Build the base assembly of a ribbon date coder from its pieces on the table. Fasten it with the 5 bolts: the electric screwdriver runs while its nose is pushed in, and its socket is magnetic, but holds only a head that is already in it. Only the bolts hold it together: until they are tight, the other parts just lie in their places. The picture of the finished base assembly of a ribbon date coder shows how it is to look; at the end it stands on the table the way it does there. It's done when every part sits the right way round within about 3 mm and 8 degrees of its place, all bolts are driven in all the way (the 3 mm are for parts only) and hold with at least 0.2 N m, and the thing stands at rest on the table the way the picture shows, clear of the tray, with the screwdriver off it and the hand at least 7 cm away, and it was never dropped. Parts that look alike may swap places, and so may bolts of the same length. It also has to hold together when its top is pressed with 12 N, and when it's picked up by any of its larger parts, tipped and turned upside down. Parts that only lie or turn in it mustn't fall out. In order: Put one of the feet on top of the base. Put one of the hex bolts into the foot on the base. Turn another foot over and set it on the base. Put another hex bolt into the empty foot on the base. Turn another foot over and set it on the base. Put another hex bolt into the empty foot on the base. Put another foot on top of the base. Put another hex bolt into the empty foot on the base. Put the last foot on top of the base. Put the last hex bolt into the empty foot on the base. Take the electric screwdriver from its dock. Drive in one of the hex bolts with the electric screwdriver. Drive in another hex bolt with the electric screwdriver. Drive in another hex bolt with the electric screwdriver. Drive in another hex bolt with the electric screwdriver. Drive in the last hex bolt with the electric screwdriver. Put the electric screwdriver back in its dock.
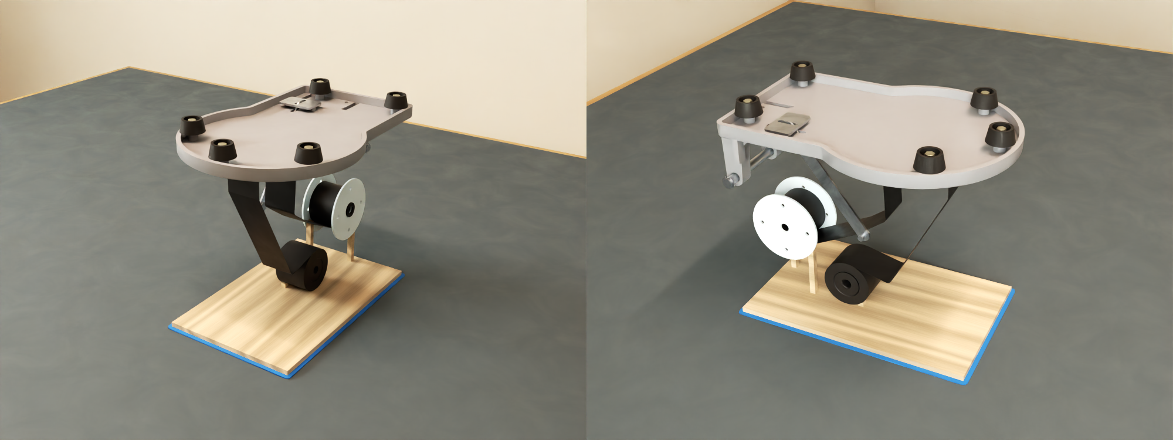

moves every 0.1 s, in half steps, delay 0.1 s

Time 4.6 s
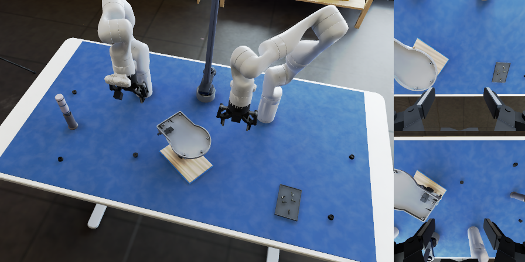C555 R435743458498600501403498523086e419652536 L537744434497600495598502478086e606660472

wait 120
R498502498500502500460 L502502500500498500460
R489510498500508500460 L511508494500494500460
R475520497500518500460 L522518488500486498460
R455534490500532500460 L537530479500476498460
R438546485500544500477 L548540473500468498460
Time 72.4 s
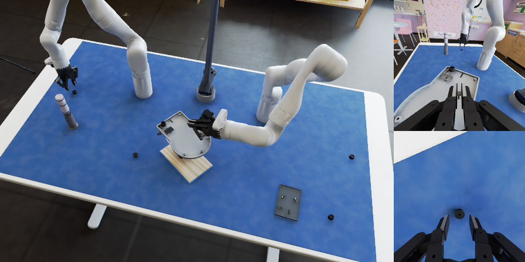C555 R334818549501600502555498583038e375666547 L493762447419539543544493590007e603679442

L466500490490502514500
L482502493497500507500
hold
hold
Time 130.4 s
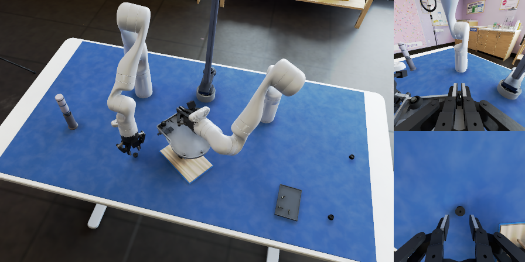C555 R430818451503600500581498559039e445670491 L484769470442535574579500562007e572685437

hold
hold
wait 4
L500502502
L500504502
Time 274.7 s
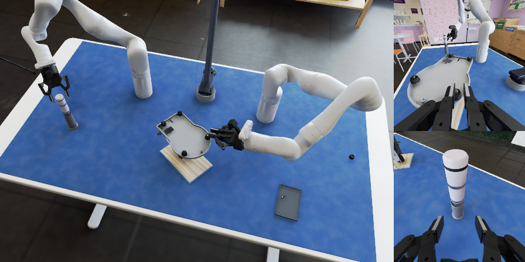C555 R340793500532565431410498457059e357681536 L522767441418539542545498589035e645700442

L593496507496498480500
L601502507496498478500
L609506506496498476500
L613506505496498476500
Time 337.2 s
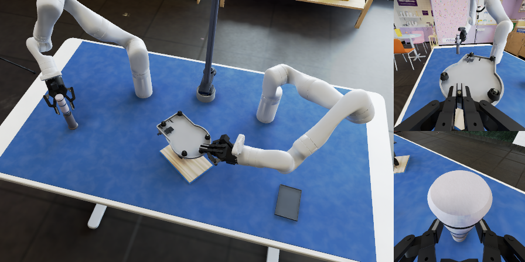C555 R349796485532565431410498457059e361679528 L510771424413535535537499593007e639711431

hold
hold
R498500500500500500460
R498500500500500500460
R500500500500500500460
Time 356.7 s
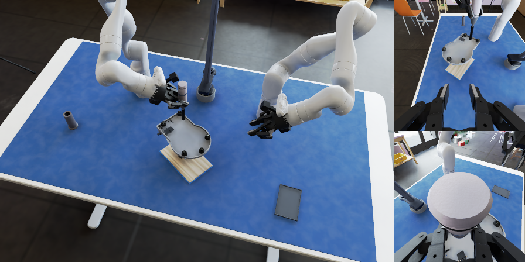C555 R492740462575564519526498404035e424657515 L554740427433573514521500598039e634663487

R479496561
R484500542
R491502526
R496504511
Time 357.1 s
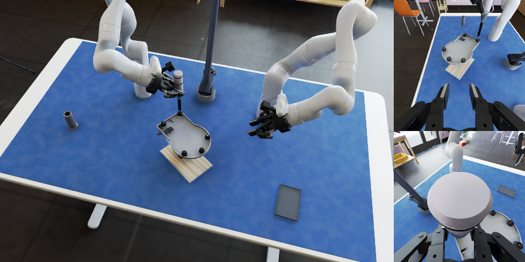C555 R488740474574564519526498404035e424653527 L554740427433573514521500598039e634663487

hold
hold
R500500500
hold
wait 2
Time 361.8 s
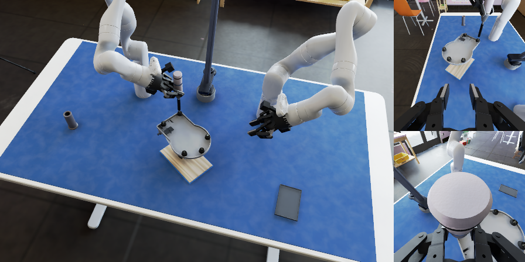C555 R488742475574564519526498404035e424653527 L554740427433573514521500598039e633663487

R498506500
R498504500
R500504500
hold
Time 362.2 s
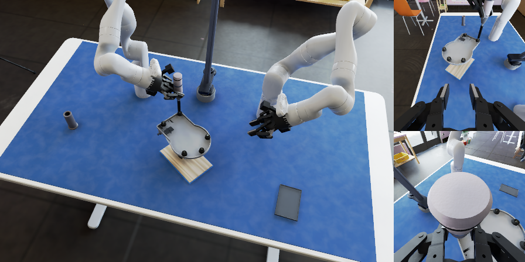C555 R488744475574564519527498404035e424653526 L554740427433573514521500598039e633663487

R500502500
R500502500
hold
R500500498
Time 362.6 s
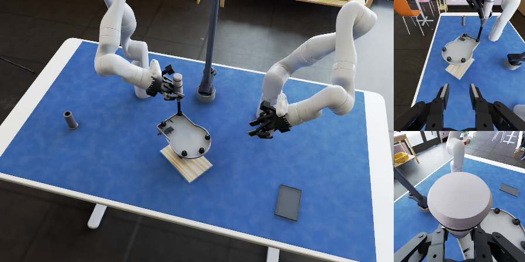C555 R488745475574564519527498404035e424654525 L554740427433573514521500598039e633663487

hold
R500502500
R500502500
hold
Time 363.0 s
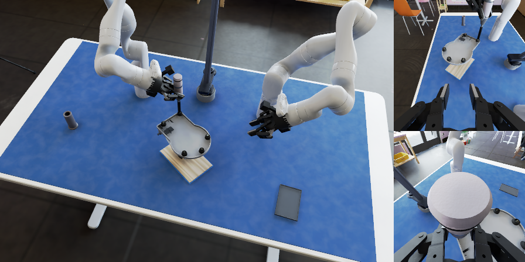C555 R488745475574564519527498404035e424654525 L554740427433573514521500598039e633663487

hold
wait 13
R502500500
hold
hold
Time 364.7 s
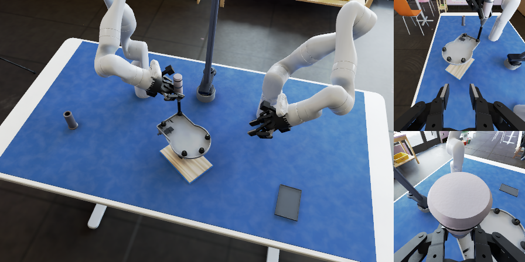C555 R488745475574564519527498404035e424654525 L554740427433573514521500598039e633663487

hold
R500498500
hold
hold
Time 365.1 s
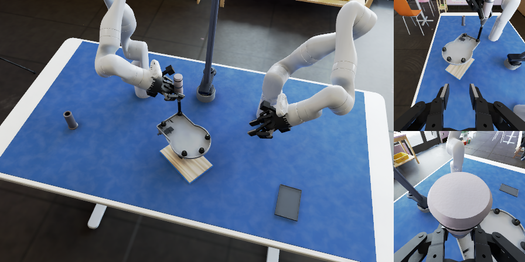C555 R488745475574564519527498404035e424654525 L554740427433573514521500598039e633663487

hold
hold
hold
hold
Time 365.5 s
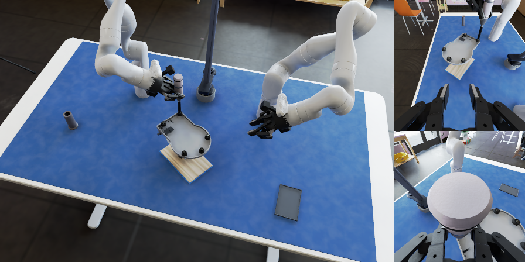C555 R488745475574564519527498404035e424654525 L554740427433573514521500598039e633663487

hold
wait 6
R500500500
R500504500
R500508500
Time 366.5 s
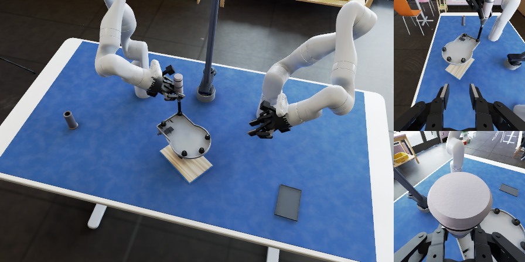C555 R489745475574564519527498404035e424654525 L554740427433573514521500598039e633663487

R500512500
hold
hold
hold
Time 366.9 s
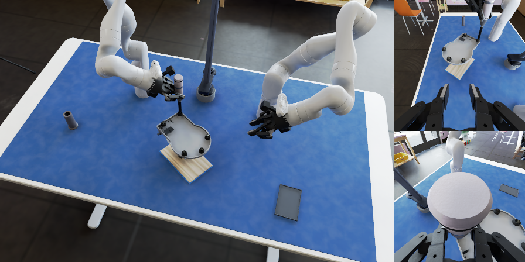C555 R489746475575564519527498404035e424654524 L554740427433573514521500598039e633663487

R498508500
hold
R498510500
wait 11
R498506500
R498500500
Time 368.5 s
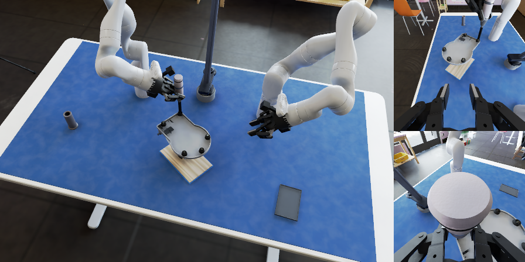C555 R489746475575563519527498404035e424654524 L554740427433573514521500598039e633663487

R498494500
R498492500
R498492500
R498492500
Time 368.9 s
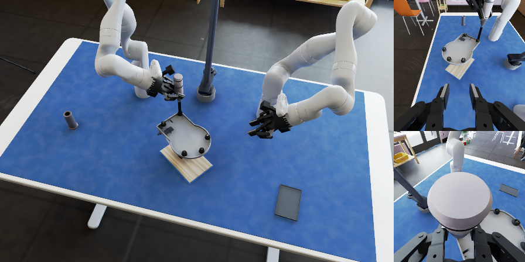C555 R488745475574564519526498404035e424654525 L554740427433573514521500598039e633663487

hold
hold
hold
hold
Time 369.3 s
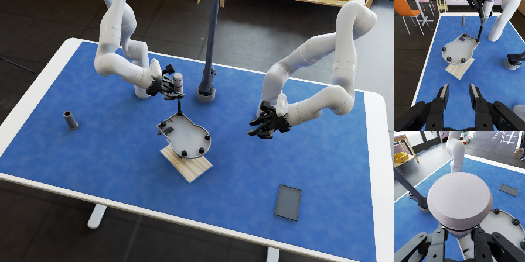C555 R488744475574564519527498404035e424654526 L554740427433573514521500598039e633663487

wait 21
R500496498
R500492498
R498488500
R498484500
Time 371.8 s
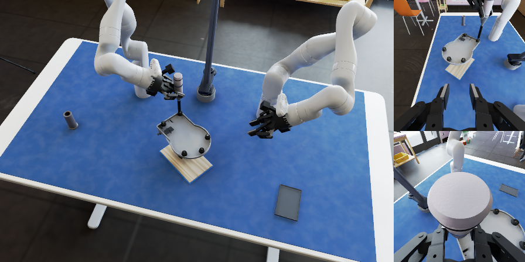C555 R488743475574564519527498404035e424653526 L554740427433573514521500598039e633663487

R498484498
R500486498
R500490500
hold
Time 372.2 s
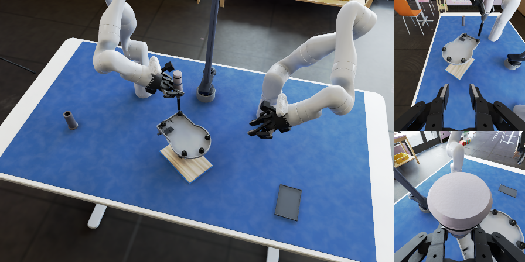C555 R488741475574564519526498404035e424653527 L554740427433573514521500598039e633663487

hold
R500500500
hold
hold
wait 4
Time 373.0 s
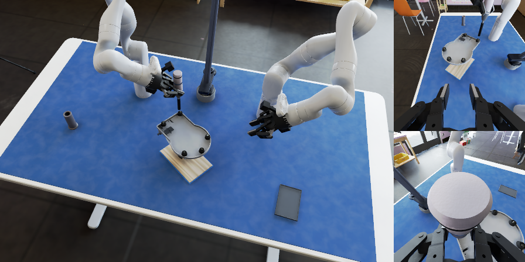C555 R488741475574564519527498404035e424653527 L554740427433573514521500598039e633663487

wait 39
R500504500
R502508500
R504512499
R504512501
R502510502
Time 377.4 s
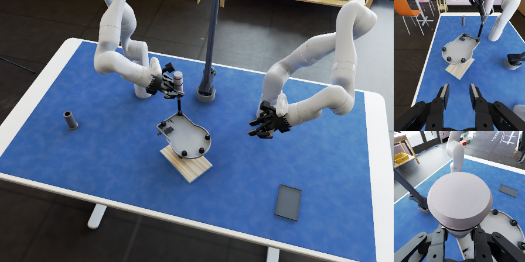C555 R489743475574564519527498404035e424653526 L554740427433573514521500598039e633663487

R500506500
R500504498
R500504500
R500504500
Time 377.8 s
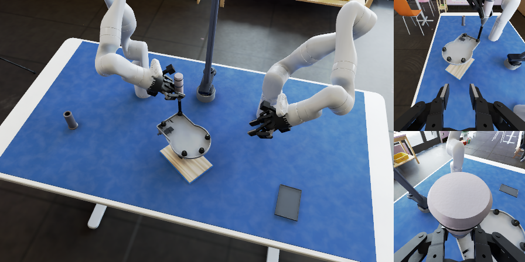C555 R489744475574564519527498404035e424654525 L554740427433573514521500598039e633663487

R500504500
R498502500
hold
R498502500
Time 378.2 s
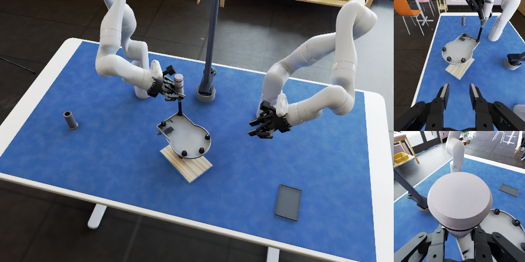C555 R489745475575564519527498404035e424654525 L554740427433573514521500598039e633663487

hold
R498502500
R496502501
hold
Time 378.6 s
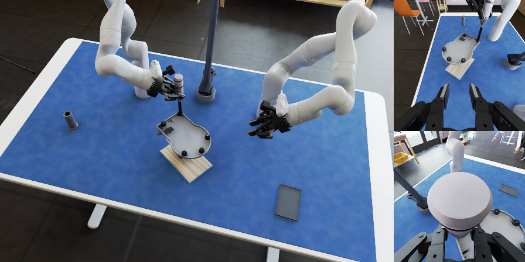C555 R489745475575564519527498404035e424654525 L554740427433573514521500598039e633663487

hold
hold
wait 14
R498504500
R498506500
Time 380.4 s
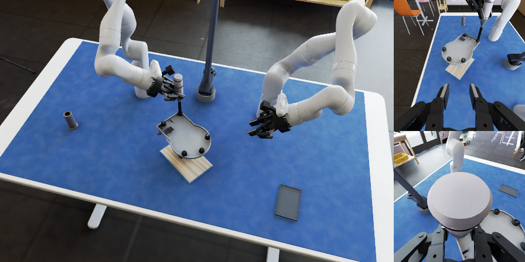C555 R489745475575563519526497404035e424654525 L554740427433573514521500598039e633663487

R498506500
R498506500
hold
R498508500
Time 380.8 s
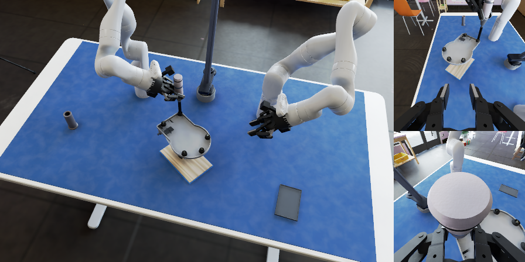C555 R488746475575563519526497404035e424654524 L554740427433573514521500598039e633663487

hold
hold
hold
R498508502
hold
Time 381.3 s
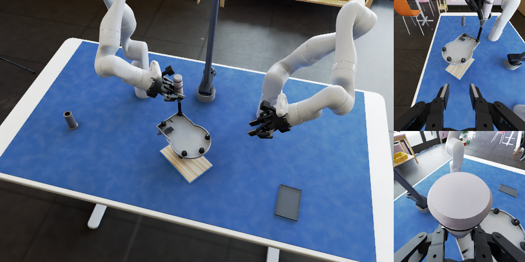C555 R488746475575563518526497404035e424654525 L554740427433573514521500598039e633663487

hold
hold
R500508502
hold
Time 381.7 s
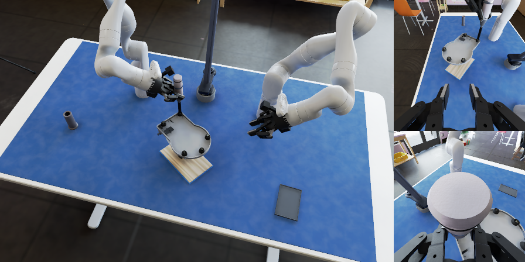C555 R488746475575563518526497404035e424654524 L554740427433573514521500598039e633663487

hold
hold
hold
hold
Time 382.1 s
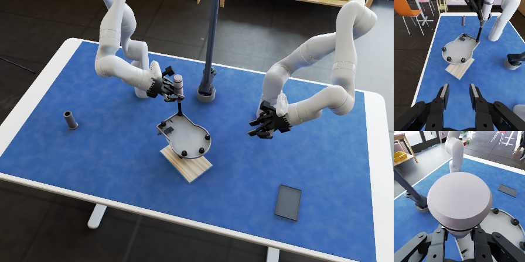C555 R488746474575564518526496404035e424654524 L554740427433573514521500598039e633663487

R499506504
R499502504
R499498504
R497494505
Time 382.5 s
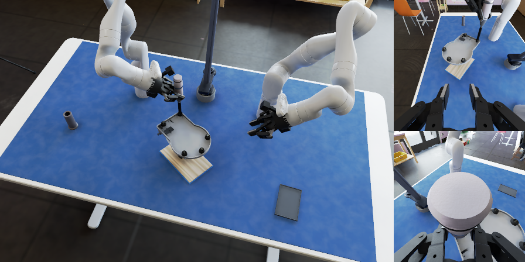C555 R488746474575563518526496404035e424654525 L554740427433573514521500598039e633663487

R499492504
R498492502
R500490500
hold
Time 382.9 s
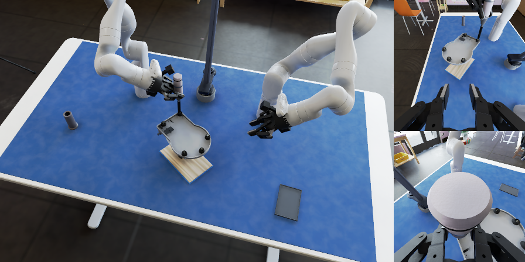C555 R488744475574564519526498404035e424654526 L554740427433573514521500598039e633663487

hold
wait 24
R500498500
R500496500
R500492500
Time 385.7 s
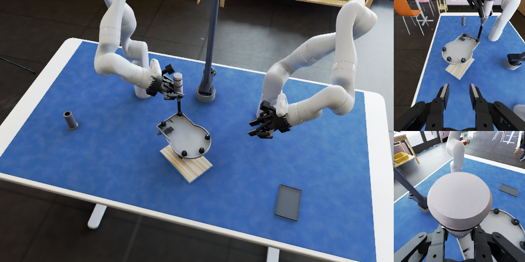C555 R488744475574564519527498404035e424654526 L554740427433573514521500598039e633663487

R500486500
R500484500
R500484500
R500488500
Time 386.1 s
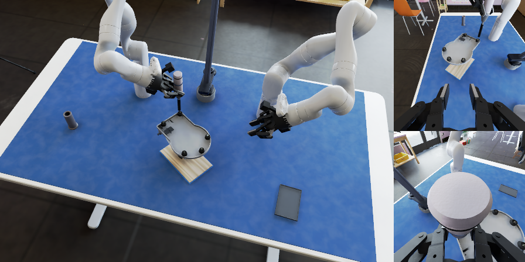C555 R488742475574564519526498404035e424653527 L554740427433573514521500598039e633663487

hold
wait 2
R500500498
hold
hold
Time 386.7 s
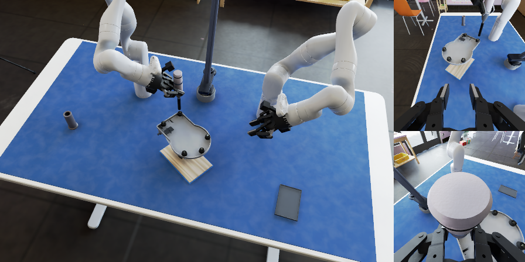C555 R488741475574564519527498404035e424653527 L554740427433573514521500598039e633663487

hold
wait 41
R500502500
R500508500
R500512498
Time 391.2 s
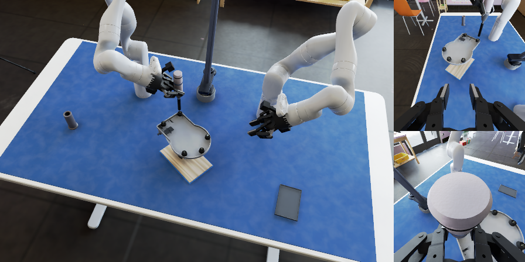C555 R488741475574564519527498404035e424653527 L554740427433573514521500598039e633663487

R502512498
R502510498
R502506498
R500502498
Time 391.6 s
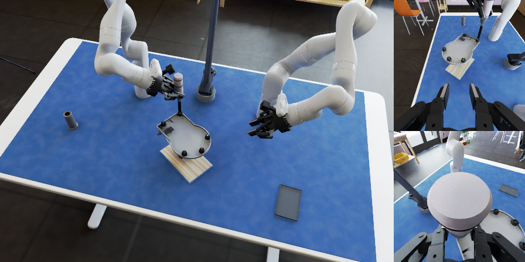C555 R489744474574564519527498404035e424654525 L554740427433573514521500598039e633663487

R500502500
R500504500
hold
R498502500
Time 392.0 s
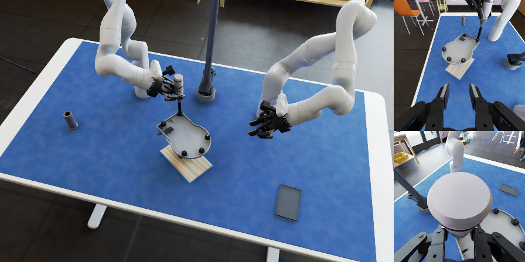C555 R489745474574564519527498404035e424654525 L554740427433573514521500598039e633663487

R498500502
R498500502
R500500502
R500500502
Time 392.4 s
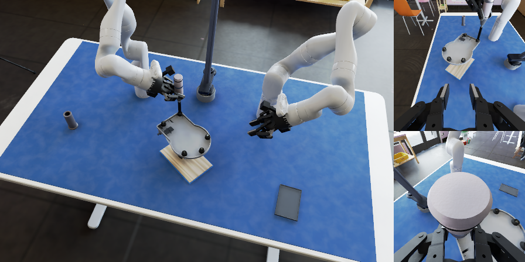C555 R489745474574564519527498404035e424654525 L554740427433573514521500598039e633663487

hold
R498500502
hold
hold
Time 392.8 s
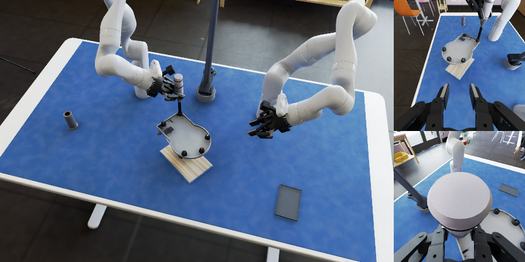C555 R489745475575564519527497404035e424654525 L554740427433573514521500598039e633663487

hold
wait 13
R500502502
R500506502
hold
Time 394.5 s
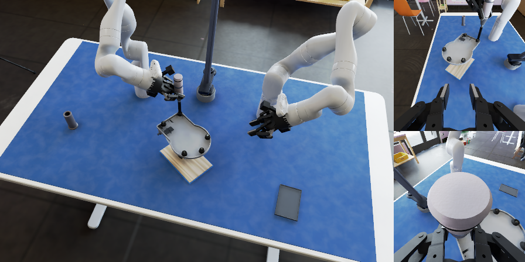C555 R489745475575564519526497404035e424654525 L554740427433573514521500598039e633663487

R500506502
hold
R500506500
R500506502
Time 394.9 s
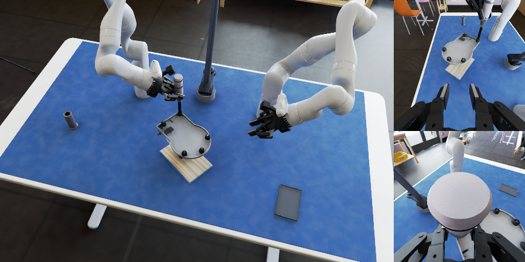C555 R489746475575564518526497404035e424654525 L554740427433573514521500598039e633663487

R500508502
hold
hold
R500508502
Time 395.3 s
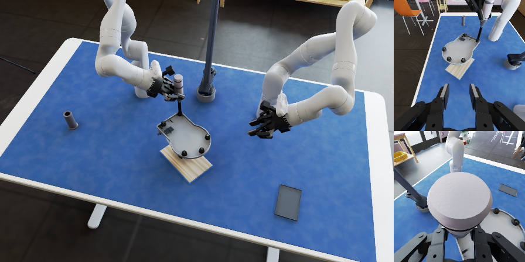C555 R489746475575564518526497404035e424654525 L554740427433573514521500598039e633663487

hold
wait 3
R498508502
hold
hold
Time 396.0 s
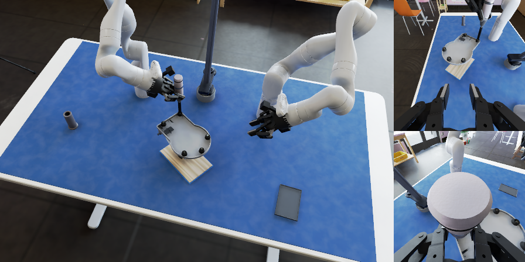C555 R489746475575564518527496404035e424654525 L554740427433573514521500598039e633663487

hold
hold
R501504504
R501500504
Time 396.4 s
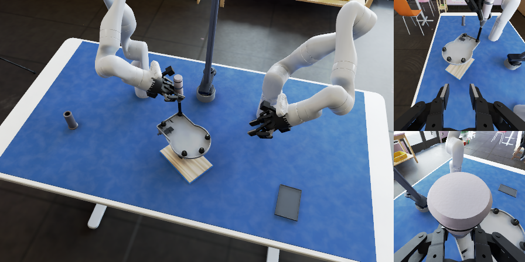C555 R489746474575564518526496404035e424654525 L554740427433573514521500598039e633663487

R501496504
R499492504
R499490504
R500490500
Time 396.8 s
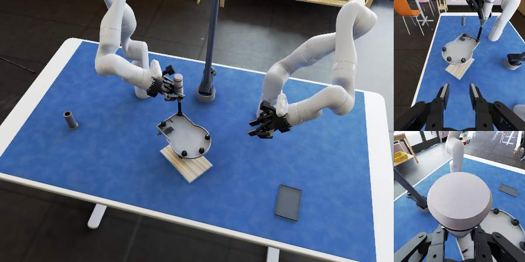C555 R488745475574564519526497404035e424654525 L554740427433573514521500598039e633663487

hold
hold
hold
hold
